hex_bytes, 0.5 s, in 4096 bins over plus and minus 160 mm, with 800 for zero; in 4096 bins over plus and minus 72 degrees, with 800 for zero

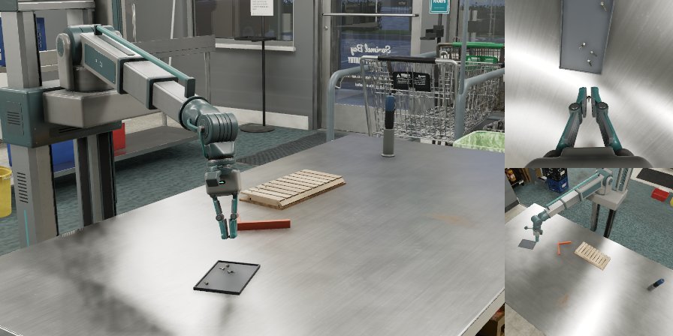R -59 516 1456, 9 97 -24, -98 13 12, 6. Base. Camera 578, 0 25 97, 100 1 0

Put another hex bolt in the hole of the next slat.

2ED7376558A394E749FFB800800800
